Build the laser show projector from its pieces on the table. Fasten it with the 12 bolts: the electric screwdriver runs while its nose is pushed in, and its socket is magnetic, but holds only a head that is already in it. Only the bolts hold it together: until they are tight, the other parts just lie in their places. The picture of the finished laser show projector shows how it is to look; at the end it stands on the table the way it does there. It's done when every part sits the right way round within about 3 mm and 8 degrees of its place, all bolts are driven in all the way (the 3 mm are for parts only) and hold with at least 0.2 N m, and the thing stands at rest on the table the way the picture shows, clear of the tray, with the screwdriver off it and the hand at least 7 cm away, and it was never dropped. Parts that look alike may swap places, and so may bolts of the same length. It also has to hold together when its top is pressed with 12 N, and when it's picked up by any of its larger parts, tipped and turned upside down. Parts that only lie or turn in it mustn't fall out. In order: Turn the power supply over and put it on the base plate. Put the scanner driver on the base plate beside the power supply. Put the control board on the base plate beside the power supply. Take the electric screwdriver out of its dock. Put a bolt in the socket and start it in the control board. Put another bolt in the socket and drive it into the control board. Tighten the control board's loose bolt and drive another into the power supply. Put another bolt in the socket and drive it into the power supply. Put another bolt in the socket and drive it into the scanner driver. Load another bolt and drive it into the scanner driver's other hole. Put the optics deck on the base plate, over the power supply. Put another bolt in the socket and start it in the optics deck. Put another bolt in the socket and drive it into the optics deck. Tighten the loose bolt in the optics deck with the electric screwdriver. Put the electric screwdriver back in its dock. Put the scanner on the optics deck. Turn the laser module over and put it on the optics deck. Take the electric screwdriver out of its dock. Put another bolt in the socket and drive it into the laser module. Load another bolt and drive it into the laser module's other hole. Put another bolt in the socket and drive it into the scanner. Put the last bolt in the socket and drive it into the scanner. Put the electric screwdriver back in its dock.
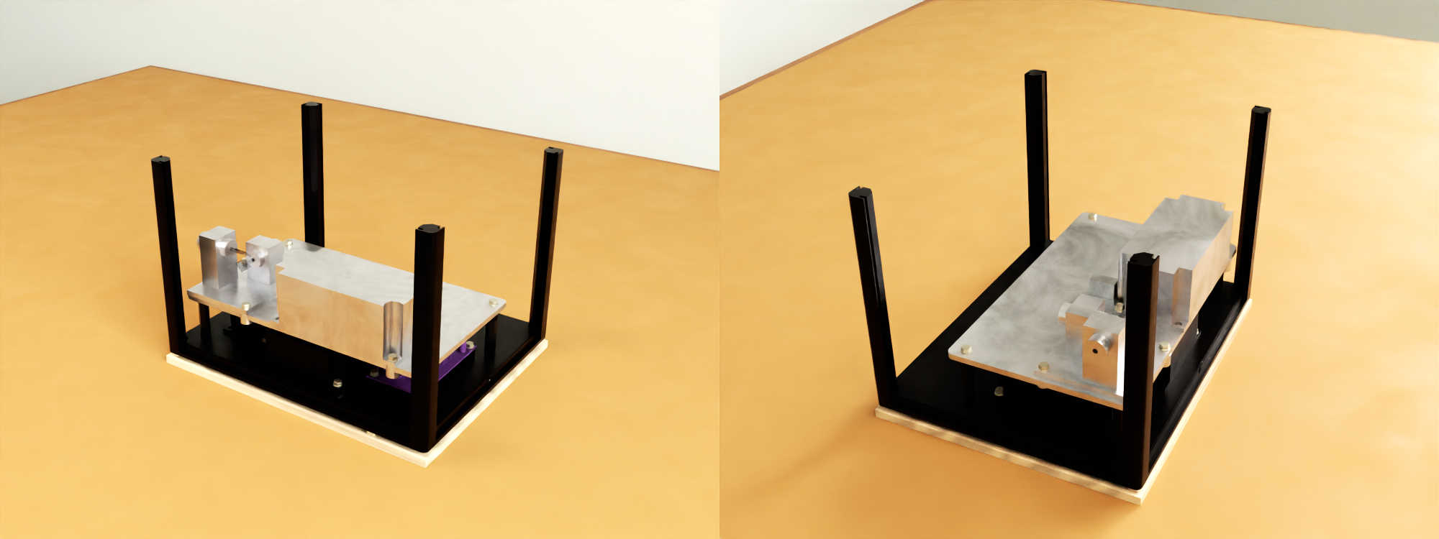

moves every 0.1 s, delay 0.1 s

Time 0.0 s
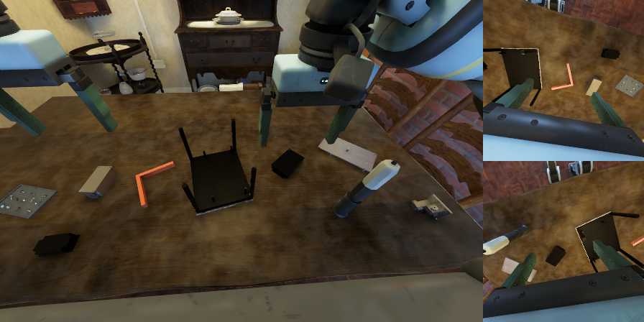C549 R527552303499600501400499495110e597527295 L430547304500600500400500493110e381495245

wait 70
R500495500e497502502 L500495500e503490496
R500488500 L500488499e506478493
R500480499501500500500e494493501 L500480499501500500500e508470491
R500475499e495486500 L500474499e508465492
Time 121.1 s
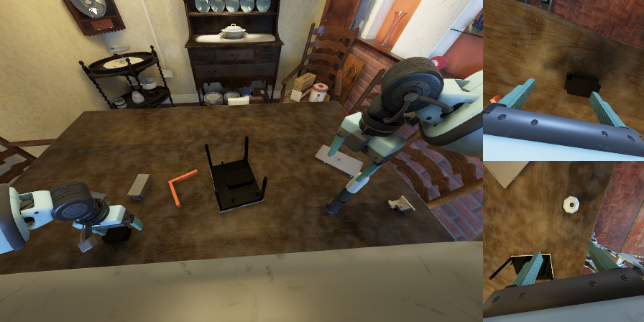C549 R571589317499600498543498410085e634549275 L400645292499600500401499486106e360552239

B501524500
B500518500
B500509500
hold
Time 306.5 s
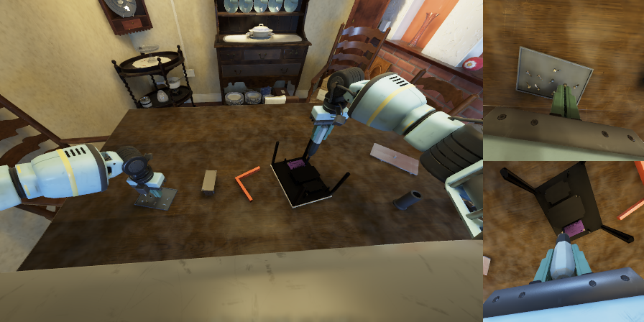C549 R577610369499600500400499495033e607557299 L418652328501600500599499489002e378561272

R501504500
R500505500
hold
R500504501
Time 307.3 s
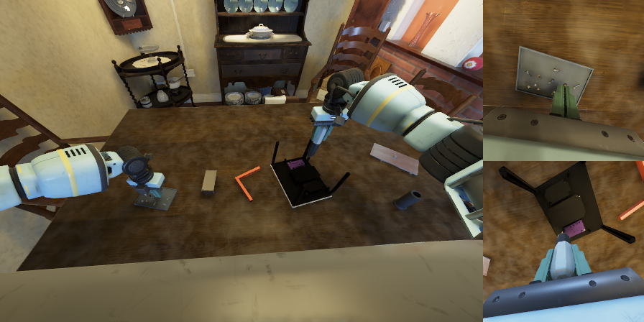C549 R577611369499600500400499495032e607558299 L418652328501600500599499489002e378561272

hold
hold
R499505499
hold
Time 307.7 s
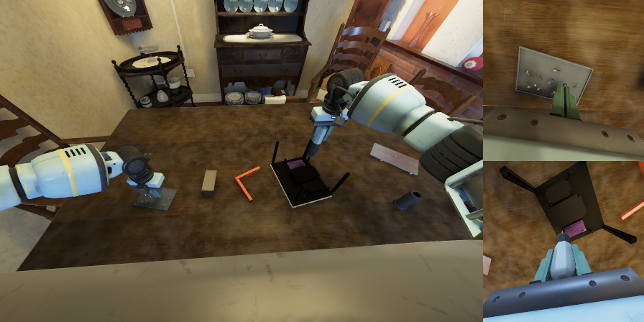C549 R577611369499600500400499495033e607558299 L418652328501600500599499489002e378561272

R501506500
R500506500500500501500
hold
hold
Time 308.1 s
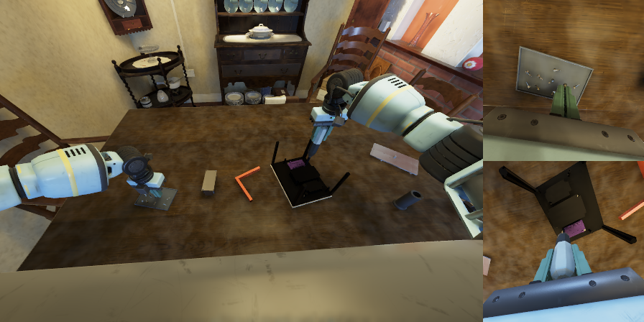C549 R577611369499600500400499495033e607558299 L418652328501600500599499489002e378561272

hold
hold
R500505500
hold
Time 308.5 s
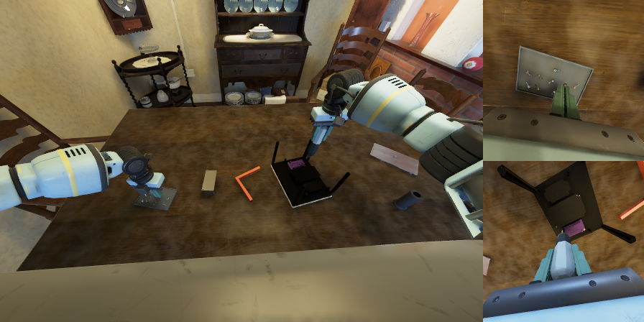C549 R577611369499600501400499495033e607558298 L418652328501600500599499489002e378561272

hold
R499506500
hold
hold
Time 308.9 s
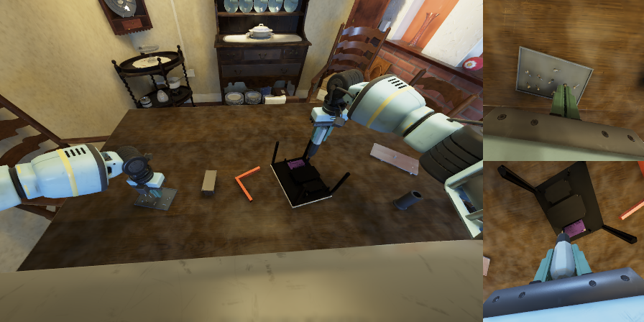C549 R577612369499600501400499495033e607558298 L418651328501600500599499489002e378561272

R500505499
R500506499
hold
hold
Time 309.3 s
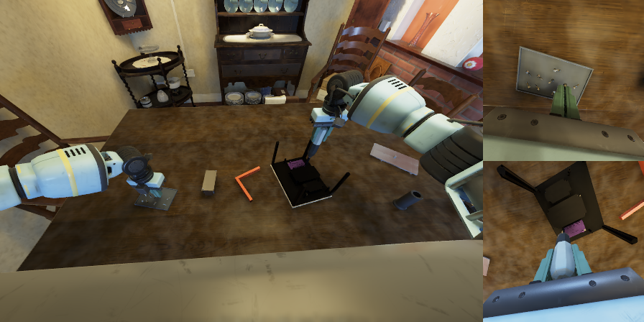C549 R578612369499600501400499495033e607558298 L418651328501600500599499489002e378561272

R499506500
hold
hold
hold
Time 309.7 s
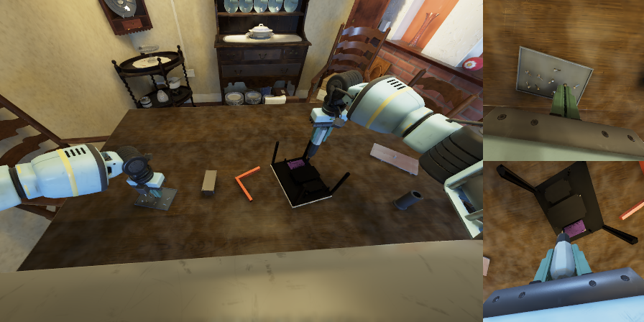C549 R577612369499600501400499495033e607558298 L418651328501600500599499489002e378561272

R500506500
hold
hold
hold
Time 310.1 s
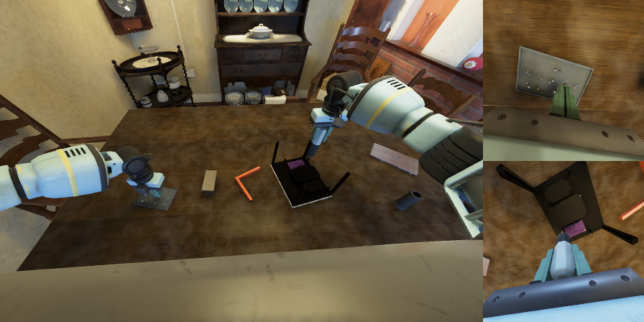C549 R578612369499600501400499495033e607558298 L418651328501600500599499489002e378561272

hold
hold
hold
hold
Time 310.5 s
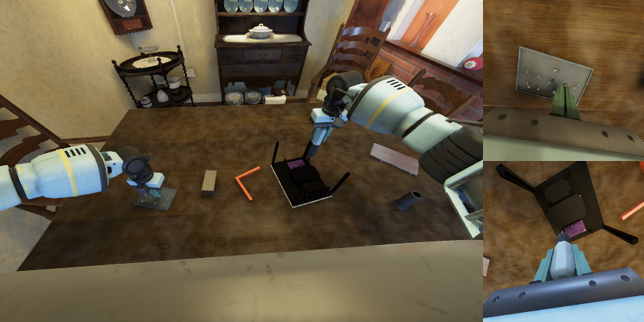C549 R578612369499600501400499495033e607558298 L418651328501600500599499489002e378561272

R500506500
hold
hold
hold
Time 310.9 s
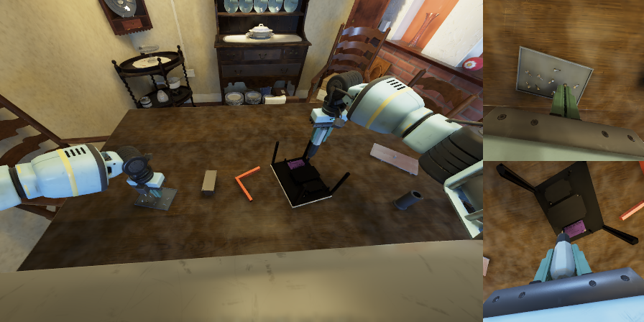C549 R578612369499600501400499495033e607559298 L418651328501600500599499489002e378561272

hold
hold
hold
hold
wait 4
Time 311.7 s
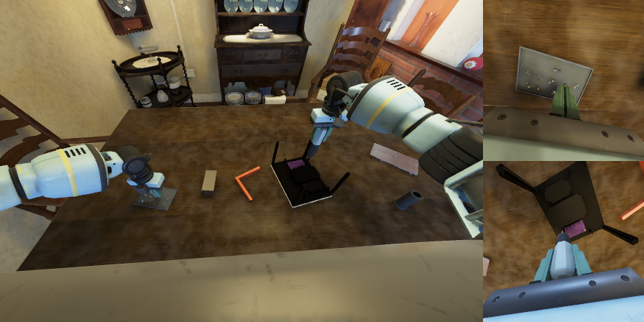C549 R578612369499600501400499495033e607559298 L418651328501600500599499489002e378561272

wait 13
L501500501500499500500
R499506499 L503500500500496499500
R500505499 L505500500500491499500
R500503499 L509500500500484498500
R500500500 L514499499499477496500
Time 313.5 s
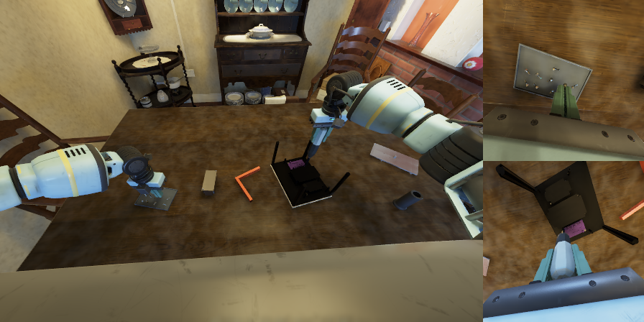C549 R578612369499600501400499495033e607559298 L419651328502600500600498496002e378561272

R499496499 L519498498498469494500
R499493499 L523498498498462493500
R499487499 L527497498497456493500e503502502
R499480498 L528496498495453492500
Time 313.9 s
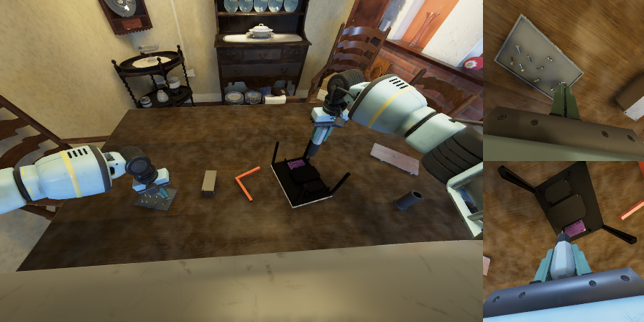C549 R577611368499600501400499495033e608558297 L426650327509600500591491540002e378563271

R497479497 L527497497493451491500
R495480496500500501500 L526498497491450491500
R492478493500500503500 L525497499489451491500e504504503
R489478490500500504500 L525497500488452491500
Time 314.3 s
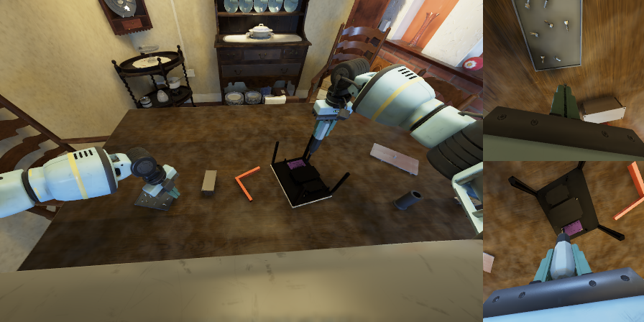C549 R576603368498600501400498495033e608555298 L438649327521598502540490591002e379565272

R484478485499500505500 L524496500487452491500
R479479482499500507500 L524496500485453491500
R473481479499500508500 L523496500484453491500e504505503
R470483476499500509500 L522496500483453491500
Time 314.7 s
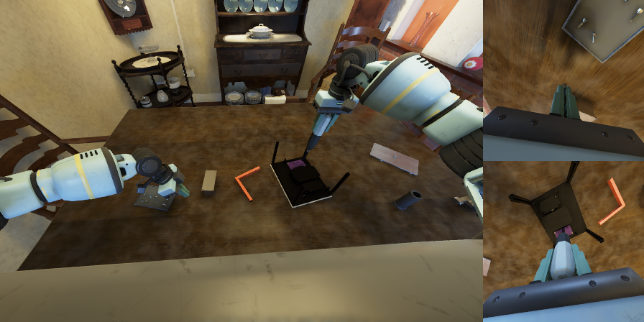C549 R569594362490599500401490495033e611553296 L449647328532595502469509595002e381568273

R470485476499500509500 L520496499481454491500
R469485477500500509500 L519497498479455491500
R469488477500500510500 L519499496478455490500e502505500
R470492476499499510500 L520499496478456490500
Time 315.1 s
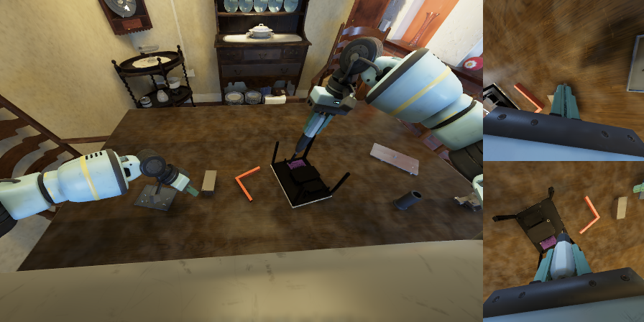C549 R556587351477597500403477495033e614553294 L457646327543590502420537547002e382570273

R469498475499500509500 L521498495476457491500
R468502475499500509500 L522498496474458491500
R468506475499500510500 L522498496473458490500e504506501
R470509476499500510500 L521500495472459490500
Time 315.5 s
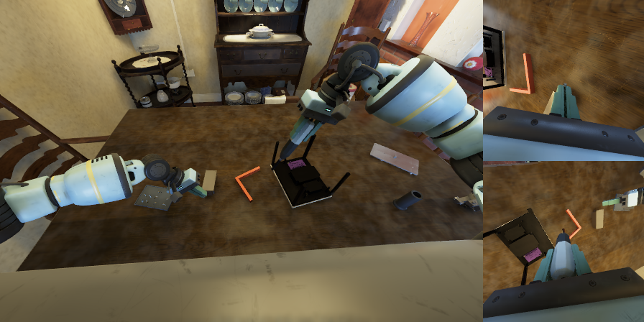C549 R543586341464593499407464495033e616557292 L466645325554584503419553475002e384573273

R471511476499500509500 L521500492470460490500
R470512476499500509500 L521500491470462490500e502506499
R469512478499500509500 L520499491471465491500
R469514481500500508500e497512499 L519499492474470492500
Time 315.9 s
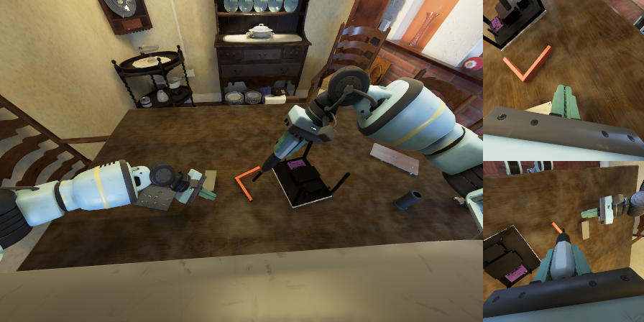C549 R529591330452587498413451496033e617563290 L476645322565576503460537416002e385576273

R473514483500499506500 L516500494478476493500
R478513485500499505500 L513500495482481494500
R484511489499500504500 L509500497488487496500
R489508494 L505500498493492498500
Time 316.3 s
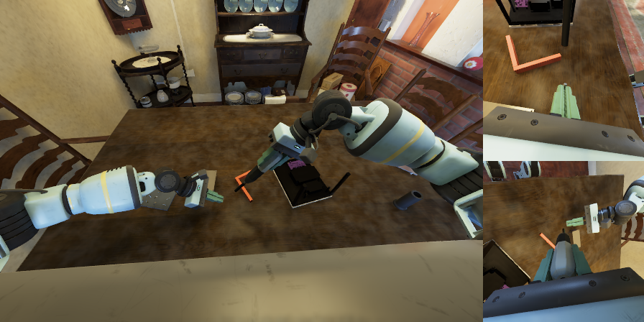C549 R518597323444583497418444495033e615568290 L483644319571570504499507400002e386578274

R494505498500500501500 L502500499496496499500
R497504499
R499502500500500501500
hold
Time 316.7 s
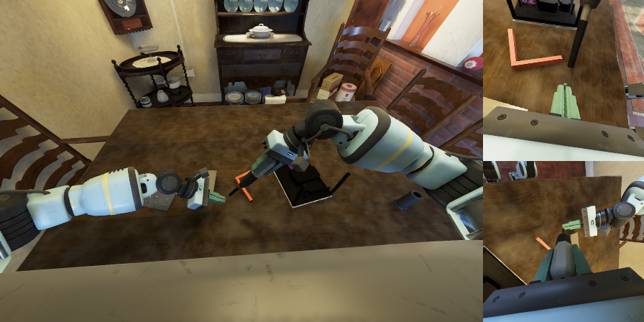C549 R514600321442582497419442496033e613571290 L485644318572569504506499400002e387578273

hold
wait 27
R499500499
R498502499
R496505500
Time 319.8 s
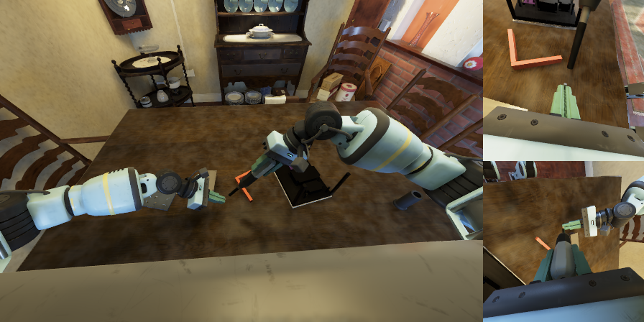C549 R514601321442581497419442496033e613571290 L485644318572569504506500400002e387578274

R493508500
R492510500
R493509500
R495508499
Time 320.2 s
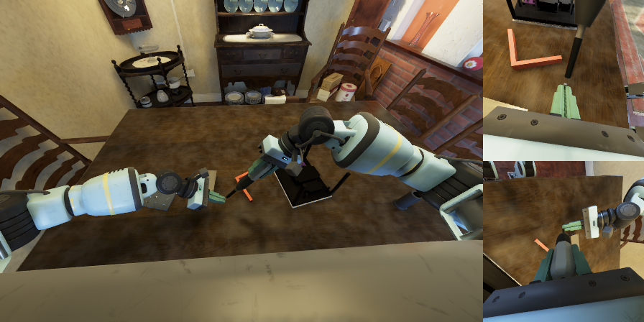C549 R511604321442581497419442496033e611573291 L485644318572569504506500400002e387578273

R496506498 L500499500
R497505498
R497504499
R497505499
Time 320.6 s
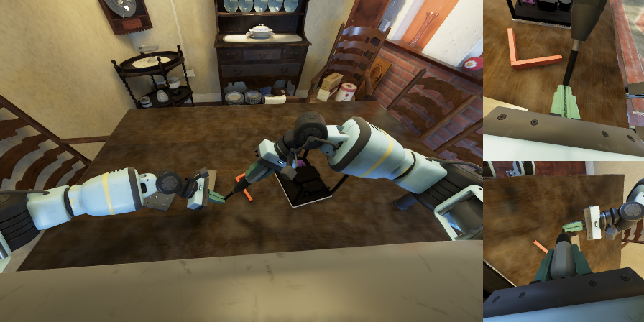C549 R510607321442581497419442496033e610575291 L484644318572569504506500400002e387578273

R497504499
R498504499
R498504499
hold
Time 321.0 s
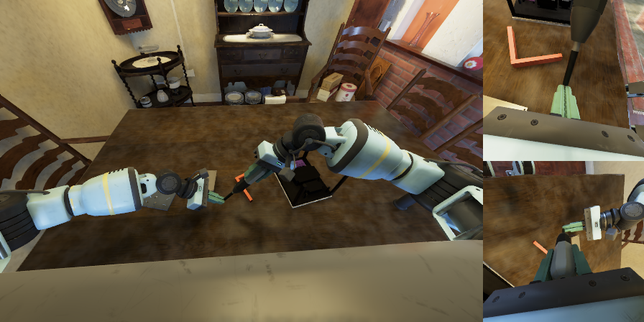C549 R509608321442581497419442496033e610575291 L484645318571570504506500400001e387578274

R499503499
R500501499
R500500499
R501499499
